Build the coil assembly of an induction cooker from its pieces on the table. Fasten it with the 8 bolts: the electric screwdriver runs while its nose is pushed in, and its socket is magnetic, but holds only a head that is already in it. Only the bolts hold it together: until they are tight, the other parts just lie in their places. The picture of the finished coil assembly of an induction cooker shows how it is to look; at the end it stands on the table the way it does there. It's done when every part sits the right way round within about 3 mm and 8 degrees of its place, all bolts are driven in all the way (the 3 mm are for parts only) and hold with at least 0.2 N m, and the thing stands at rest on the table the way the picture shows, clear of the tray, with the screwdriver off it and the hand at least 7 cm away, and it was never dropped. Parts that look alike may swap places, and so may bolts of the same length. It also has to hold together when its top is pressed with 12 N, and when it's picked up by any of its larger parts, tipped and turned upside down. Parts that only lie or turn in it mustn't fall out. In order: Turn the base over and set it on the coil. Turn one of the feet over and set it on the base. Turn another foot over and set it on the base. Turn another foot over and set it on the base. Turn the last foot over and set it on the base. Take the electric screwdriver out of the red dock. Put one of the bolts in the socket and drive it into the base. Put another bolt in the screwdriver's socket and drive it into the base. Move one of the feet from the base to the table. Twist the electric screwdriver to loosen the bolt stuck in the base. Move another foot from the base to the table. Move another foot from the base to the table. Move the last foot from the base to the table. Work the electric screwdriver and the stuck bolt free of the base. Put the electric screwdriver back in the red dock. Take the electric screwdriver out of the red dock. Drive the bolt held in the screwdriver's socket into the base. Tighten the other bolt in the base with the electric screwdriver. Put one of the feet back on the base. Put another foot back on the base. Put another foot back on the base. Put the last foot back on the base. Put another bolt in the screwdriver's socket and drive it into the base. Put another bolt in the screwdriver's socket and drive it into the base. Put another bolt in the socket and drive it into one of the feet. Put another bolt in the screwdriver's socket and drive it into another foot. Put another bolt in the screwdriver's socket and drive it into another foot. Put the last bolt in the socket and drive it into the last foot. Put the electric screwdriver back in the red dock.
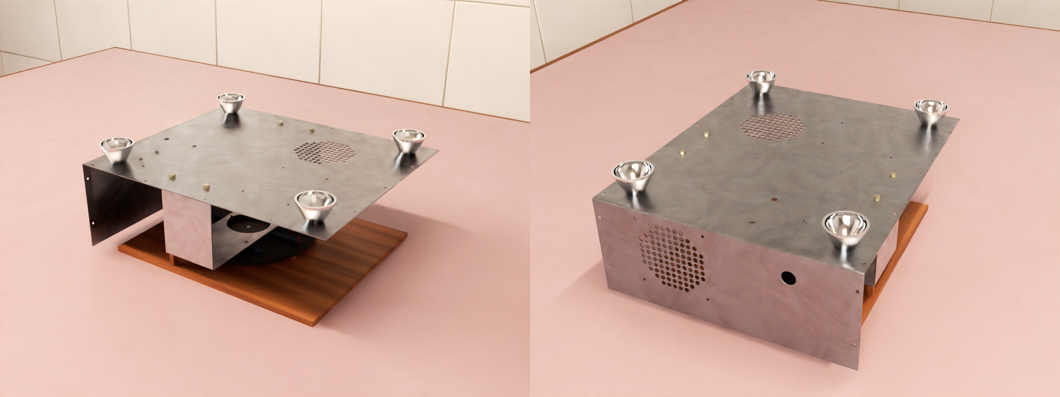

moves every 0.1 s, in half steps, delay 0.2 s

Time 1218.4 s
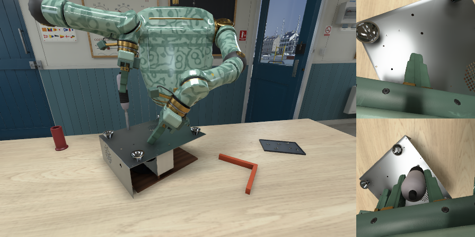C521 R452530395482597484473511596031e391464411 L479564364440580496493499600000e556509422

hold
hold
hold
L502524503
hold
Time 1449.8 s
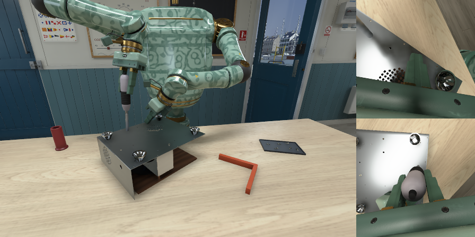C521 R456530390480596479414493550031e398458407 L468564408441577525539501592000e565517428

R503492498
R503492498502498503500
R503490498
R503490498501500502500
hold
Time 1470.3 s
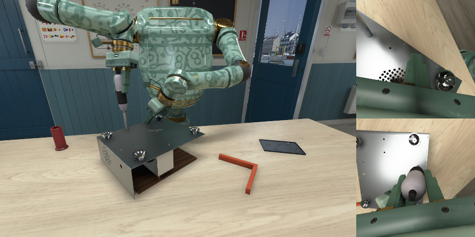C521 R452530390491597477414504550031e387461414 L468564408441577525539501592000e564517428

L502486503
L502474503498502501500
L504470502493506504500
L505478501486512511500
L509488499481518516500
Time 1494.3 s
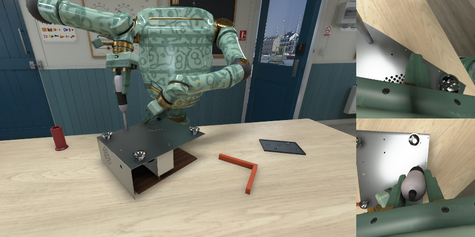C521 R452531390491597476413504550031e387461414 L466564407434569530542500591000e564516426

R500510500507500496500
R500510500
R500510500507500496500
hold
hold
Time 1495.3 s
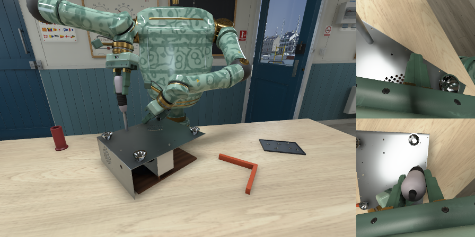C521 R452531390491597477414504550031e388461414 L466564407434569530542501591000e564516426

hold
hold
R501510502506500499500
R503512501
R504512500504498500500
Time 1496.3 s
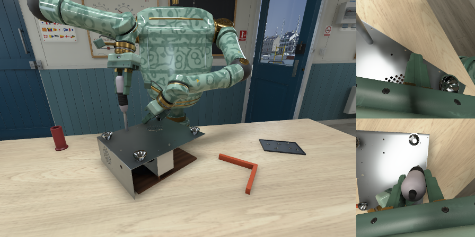C521 R453531390488596476413502550031e390461412 L466564407435570530542501591000e564515426

hold
hold
hold
hold
hold
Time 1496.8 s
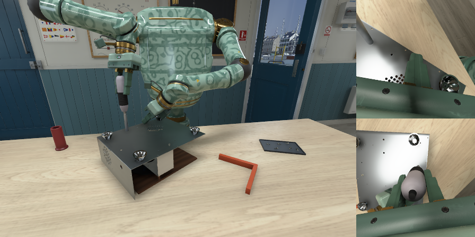C521 R453531390488596476413501550031e390461412 L466564407435570530542501591000e564515426

hold
hold
R502514499504500500500
R503514498504500502500
R506514499
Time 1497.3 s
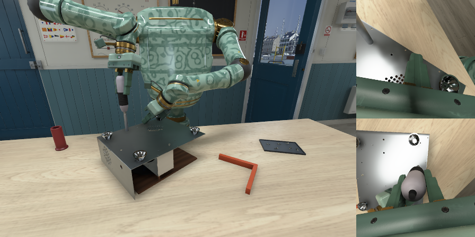C521 R453531390487596476413501550031e390460412 L466564407435570530542501591000e564516426

R506514499504500502500
R507514496504498502500
R507514496504498502500
hold
hold
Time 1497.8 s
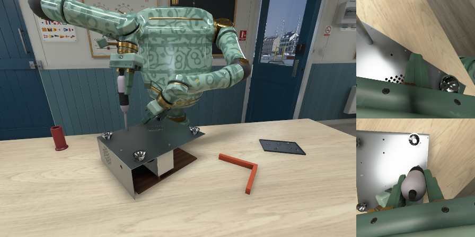C521 R454531390485596476413499550031e393460410 L465564407435570530542501591000e564515426

hold
hold
hold
hold
hold
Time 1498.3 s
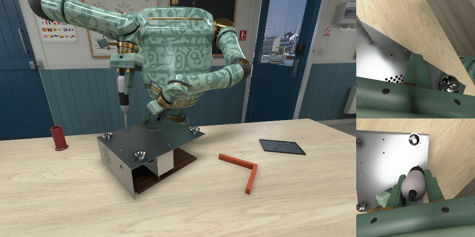C521 R454531390485596476413499550031e393460410 L465564407435570530542501591000e564515426

hold
hold
R506514494504500502500
hold
R508514493503498505500
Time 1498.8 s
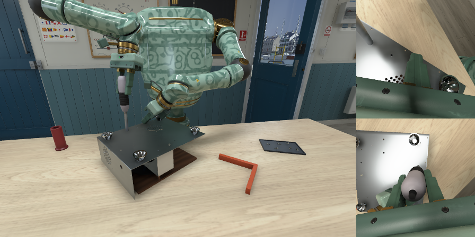C521 R454531390485596476414499551031e393460410 L465564407435570530542501591000e564516426

R509516495
R509516495504498507500
hold
R509516495504500507500
hold
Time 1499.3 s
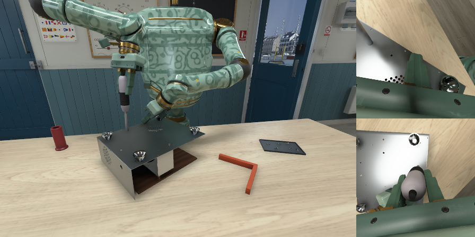C521 R455531390483596476414497550031e395459409 L465564407435570530542501591000e564515426

R507516496504498507500
hold
hold
hold
hold
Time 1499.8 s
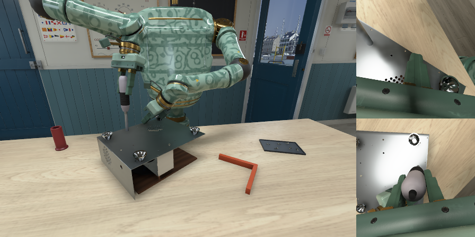C521 R455531390483596476414497551031e395459409 L465564407435570530542501591000e564516426

hold
hold
hold
R508516493
R509514492
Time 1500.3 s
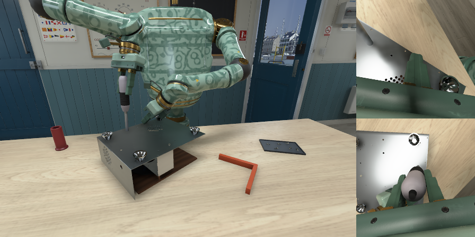C521 R455531390483596476414497551031e395459409 L465564407435570530542501591000e564516426

R509514492505498509500
R511514491
R511514491505498509500
R510512489
hold
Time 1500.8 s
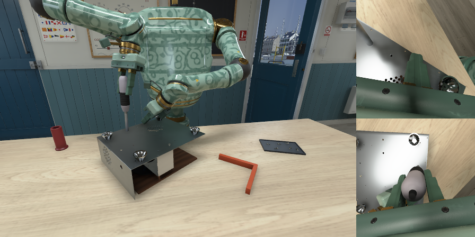C521 R455531390482596477414496551031e396459408 L465564408435570530542501591000e564515426

hold
hold
hold
hold
hold
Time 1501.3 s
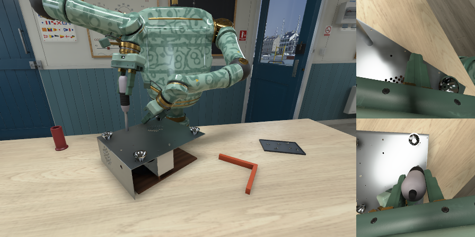C521 R455531390482596477414496551031e396459408 L465564408435570530542501591000e564515426

hold
hold
hold
hold
hold
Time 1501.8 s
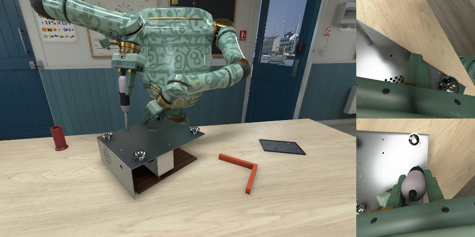C521 R455531390482596477414496551031e396459408 L465564408435570529542501591000e564515426

hold
hold
hold
hold
hold
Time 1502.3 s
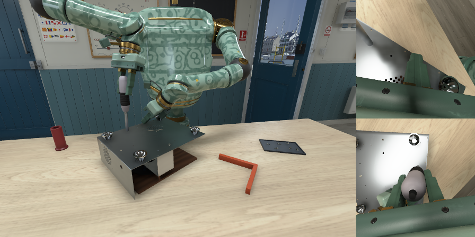C521 R455531390482596477414496551031e396459408 L465564408435570530542501591000e564515426

hold
hold
hold
hold
hold
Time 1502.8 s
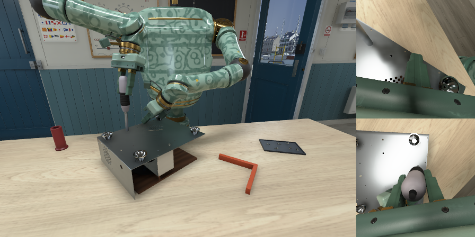C521 R455531390482596477414496551031e396459408 L465564408435570530542501591000e564515426

hold
hold
hold
hold
hold
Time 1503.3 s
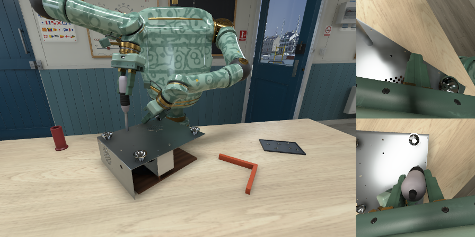C521 R455531390482596477414496551031e396459408 L465564408435570530542501591000e564516426

hold
hold
hold
hold
hold
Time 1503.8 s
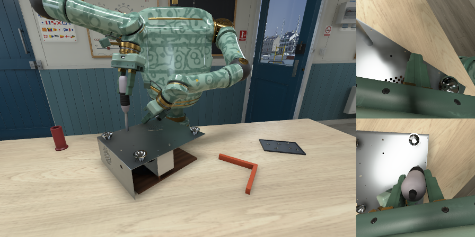C521 R455531390482596477414496551031e396459408 L465564408435570529542501591000e564516426

R511512491504498507500
hold
R514512492
hold
R513514490503498505500
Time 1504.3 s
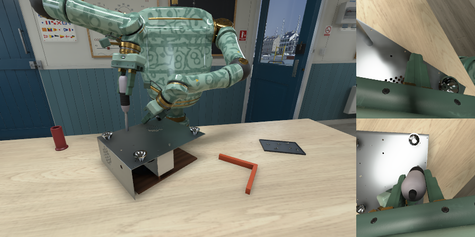C521 R455531390482596477414496551031e396459408 L465564408435570530542501591000e564515426

hold
hold
hold
hold
hold
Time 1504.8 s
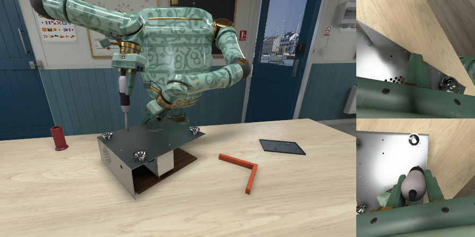C521 R455531390482596477414496551031e396459408 L465564408435570529542501591000e564515426

hold
hold
hold
hold
hold
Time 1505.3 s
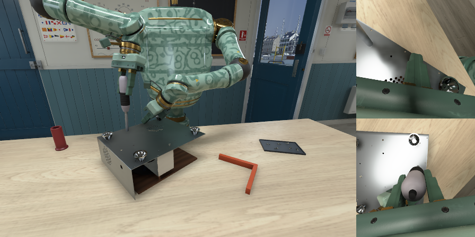C521 R455531390482596477414496551031e396459408 L465564408435570529542501591000e564516426

hold
hold
hold
hold
R514514489
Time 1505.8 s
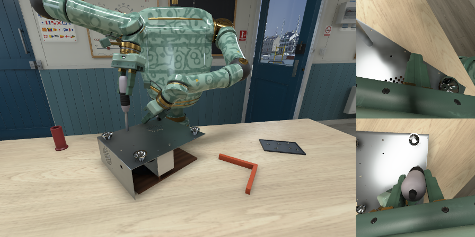C521 R455531390482596477414496551031e396459408 L465564408435570529542501591000e564516426

hold
hold
R516514488
hold
R516514488503496505500
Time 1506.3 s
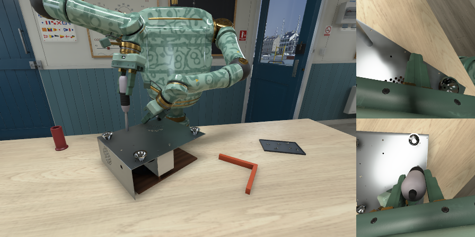C521 R455531390482596477414496551031e397459408 L465564408435570529542501591000e564515426

hold
hold
hold
hold
hold
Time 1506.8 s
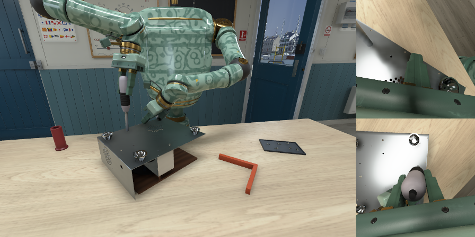C521 R455531390482596477414496551031e397459407 L465564408435570529542501591000e564515426

hold
hold
hold
R516514488
R517514485
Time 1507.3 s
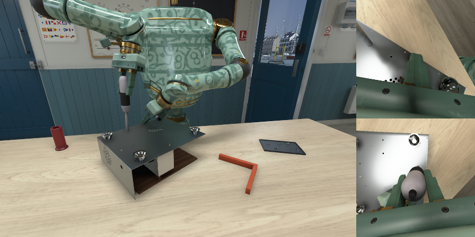C521 R455531390482596477414496551031e397459407 L465564408435570529542501591000e564516426

R517514485504496507500
R517514485 L508524498
R519514484
R519514484
hold
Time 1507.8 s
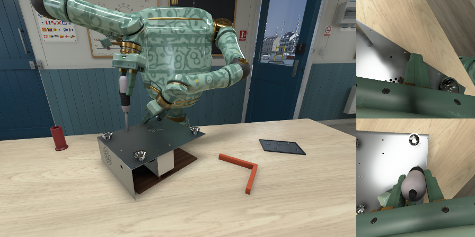C521 R456531389481596478414494551031e398459407 L465564408435570529542501591000e564516426

hold
hold
hold
R515514486
hold
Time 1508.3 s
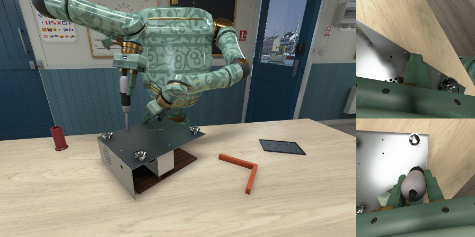C521 R456531389480596479414494551031e398459407 L465564408435570529542501591000e564516426

hold
hold
hold
R512514488500498500500
hold
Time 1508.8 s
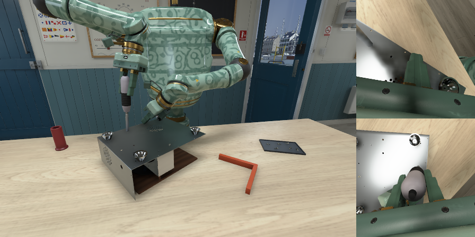C521 R457531389478595479414491550031e400458406 L465564407435570530542501591000e564516426

hold
R511514487502498499500 L505524497
R512514486503498501500
hold
L506524499
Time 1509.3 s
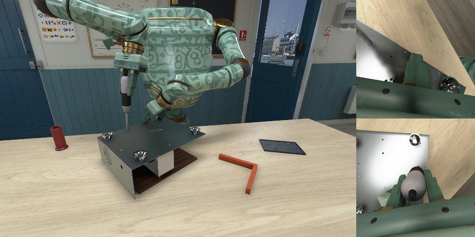C521 R457531389478596480414491550031e400458406 L465564407435570530542501591000e563516426

R513514487
hold
R513514487503498501500
hold
hold
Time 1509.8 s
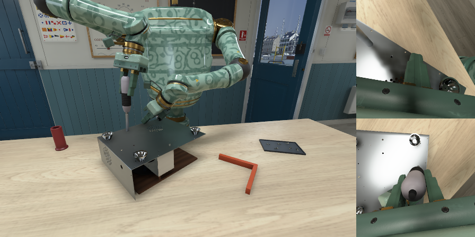C521 R457531388478595480414491551031e401458405 L465564407435570529542501591000e563516426

hold
hold
hold
hold
hold
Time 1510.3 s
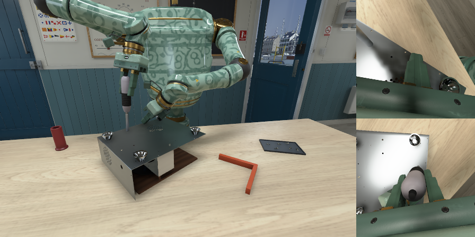C521 R457531388478595480414491551031e401458405 L465564407435570529542501591000e563516426

hold
R515514486502498503500
hold
R517514485503496505500
R517514485
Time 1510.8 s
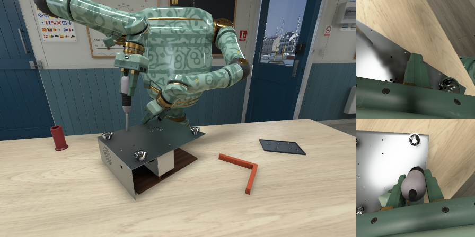C521 R457531388477595480415490551031e401458405 L465564407435570529542501591000e563516426

R517514485504496507500
R517514485
R517514485
hold
hold
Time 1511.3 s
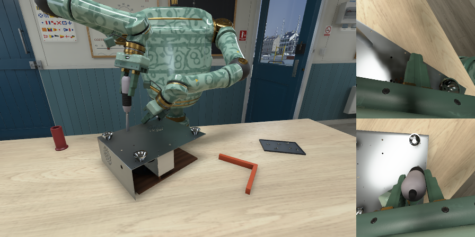C521 R457531388477595480414489551031e402458405 L465564408435570529542501591000e563516426

hold
hold
hold
hold
hold
